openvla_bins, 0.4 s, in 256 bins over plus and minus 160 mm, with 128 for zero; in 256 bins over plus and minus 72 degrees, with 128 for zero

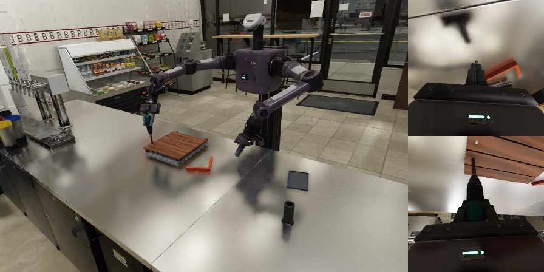R -342 -72 1556, -11 98 -15, 95 6 -30, 36. L 186 99 1414, -36 78 51, -74 9 -67, 2. Base. Camera 751, -6 -91 -42

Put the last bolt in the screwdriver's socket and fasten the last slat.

129 129 129 128 128 128 61 85 112 162 111 162 161 0 128 128 128
